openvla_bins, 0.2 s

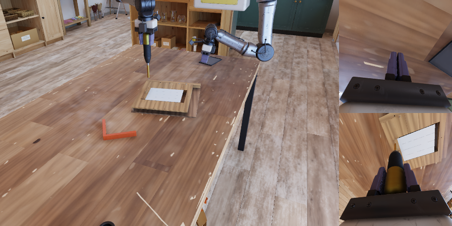R -108 -341 1303, 1 85 52, 95 16 -28, 36. L 210 -320 1649, -15 83 54, 25 -49 83, 2. Base. Camera 650, 0 -86 -51

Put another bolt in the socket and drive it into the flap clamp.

128 128 128 128 128 128 1 128 128 128 128 128 128 8 131 128 128
